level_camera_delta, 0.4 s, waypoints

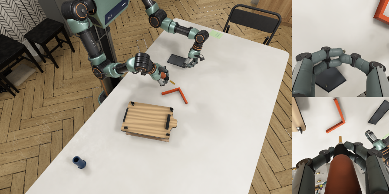R 66 832 679, 50 83 26, 2 -31 95, 18, tips 0 -18 145, 12 15 145, -12 18 146. L 246 1015 923, -24 95 -17, -82 -30 -49, 0, tips 0 6 128, 12 -4 130, -12 -4 130. Base. Camera 1088, -4 83 56, 100 5 0

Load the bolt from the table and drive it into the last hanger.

R493503546535513501485t500531484i500479491m500472487 L443472425475531520501t500497498i500503499m500502499 B500500500
